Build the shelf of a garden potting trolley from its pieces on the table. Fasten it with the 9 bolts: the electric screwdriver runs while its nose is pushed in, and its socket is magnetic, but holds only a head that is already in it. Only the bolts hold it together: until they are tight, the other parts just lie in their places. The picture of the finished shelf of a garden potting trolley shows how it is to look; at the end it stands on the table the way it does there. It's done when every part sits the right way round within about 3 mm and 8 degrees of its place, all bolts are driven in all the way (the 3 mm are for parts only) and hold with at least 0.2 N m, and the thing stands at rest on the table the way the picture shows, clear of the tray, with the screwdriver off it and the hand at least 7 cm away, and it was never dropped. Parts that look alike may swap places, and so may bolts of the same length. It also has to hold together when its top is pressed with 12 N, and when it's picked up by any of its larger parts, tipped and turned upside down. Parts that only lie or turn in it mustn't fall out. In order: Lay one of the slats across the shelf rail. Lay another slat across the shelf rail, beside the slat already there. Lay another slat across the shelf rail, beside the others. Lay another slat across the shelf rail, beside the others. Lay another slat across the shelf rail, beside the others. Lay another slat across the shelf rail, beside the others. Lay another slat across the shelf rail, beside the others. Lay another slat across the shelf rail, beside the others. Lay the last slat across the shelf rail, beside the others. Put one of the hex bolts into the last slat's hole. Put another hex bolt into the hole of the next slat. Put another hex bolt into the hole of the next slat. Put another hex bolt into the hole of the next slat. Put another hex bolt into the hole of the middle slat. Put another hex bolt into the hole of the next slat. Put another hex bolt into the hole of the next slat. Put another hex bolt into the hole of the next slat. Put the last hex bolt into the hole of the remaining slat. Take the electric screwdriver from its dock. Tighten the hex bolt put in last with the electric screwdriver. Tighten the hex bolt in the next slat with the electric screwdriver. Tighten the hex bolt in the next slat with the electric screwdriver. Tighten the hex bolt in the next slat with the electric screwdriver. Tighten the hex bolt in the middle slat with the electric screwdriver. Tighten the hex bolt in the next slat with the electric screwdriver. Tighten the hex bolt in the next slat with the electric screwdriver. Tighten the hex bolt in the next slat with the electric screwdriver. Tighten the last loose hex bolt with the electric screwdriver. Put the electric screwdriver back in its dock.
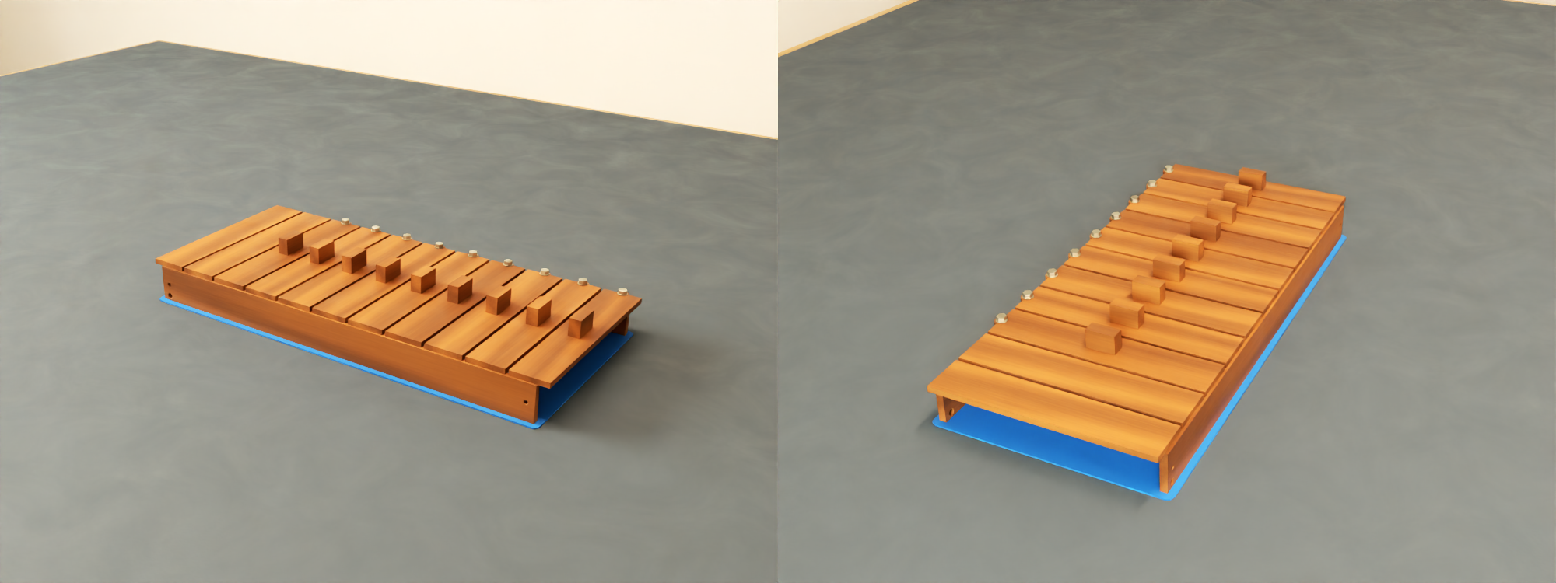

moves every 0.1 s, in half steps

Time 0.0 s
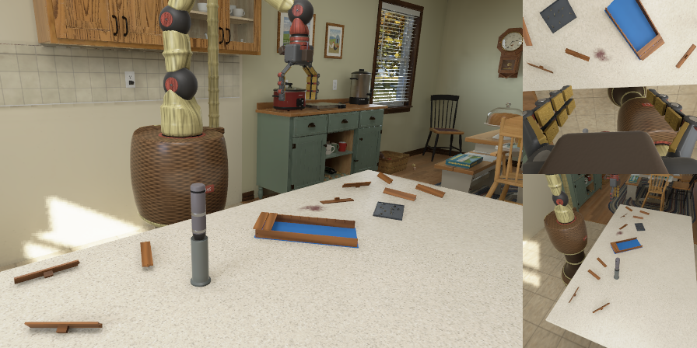C516 R534525567500600500425500434132e446408599

R496496500
hold
hold
hold
R498498501
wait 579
R497498499500502500460
R507508505500512500460
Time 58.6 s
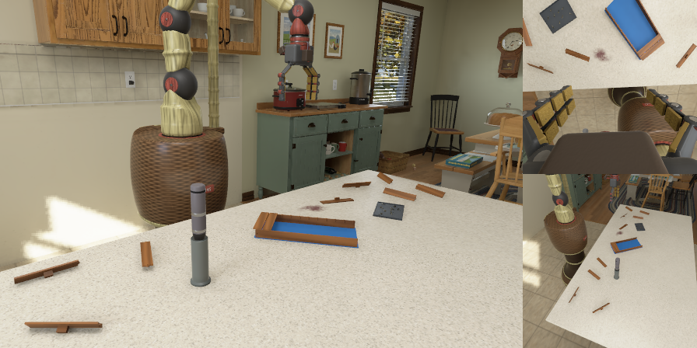C516 R535525567500600500424500435132e447408599

R522522511500528500460
R536538517500544500500
R545548521499556498500
R549552523499560498460
R551550523501562497460
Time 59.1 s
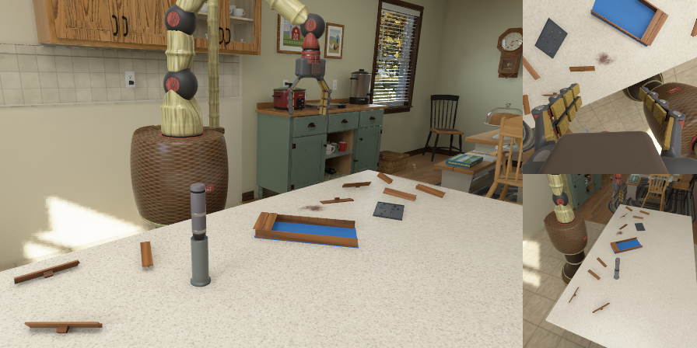C516 R544536571499600499405499468112e459412597

R551552523501562497460
R551552523501562497460
R549552523499562498460
R551550523499562498460
R551552523498562496460
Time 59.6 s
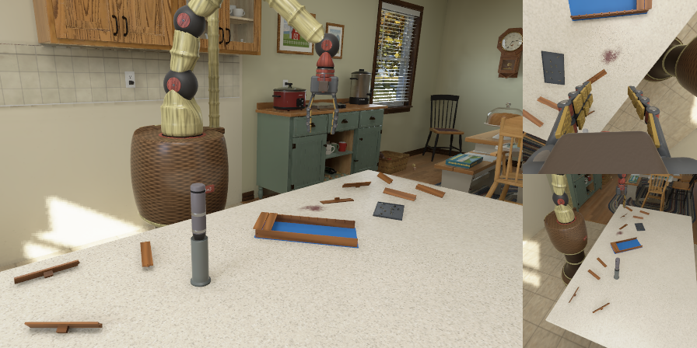C516 R560551578499600499404499528067e475419595

R551554523500562496460
R545554521501564497460
R545552521501564497500
R545552521499562498500
R544554519499562498500
